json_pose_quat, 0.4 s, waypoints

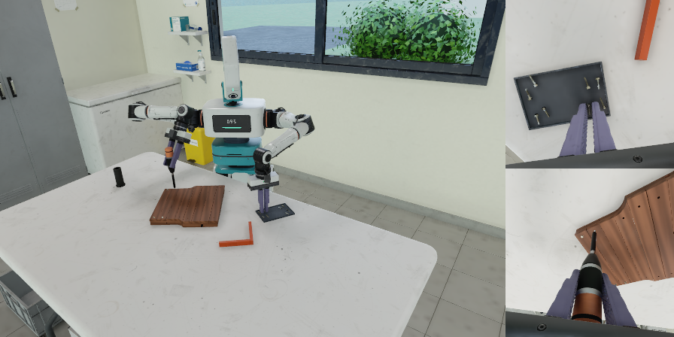R 455 -246 171, 47 -27 -84, 50 87 0, 36. L 569 210 15, -1 -1 -100, 47 -88 0, 10. Base. Camera 1914 384 875, -89 -14 -44, -14 99 -4
{"right": {"position": [0.455, -0.246, 0.171], "rotation": [0.272, 0.250, 0.927, -0.071], "gripper": 0.036}, "left": {"position": [0.569, 0.210, 0.015], "rotation": [0.003, 0.971, 0.240, -0.003], "gripper": 0.010}, "base": [0.000, 0.000, 0.000]}

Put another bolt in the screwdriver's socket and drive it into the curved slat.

{"right": {"position": [0.455, -0.246, 0.167], "rotation": [0.272, 0.250, 0.927, -0.072], "gripper": 0.000}, "left": {"position": [0.569, 0.209, 0.014], "rotation": [0.003, 0.971, 0.239, -0.004], "gripper": 0.009}}
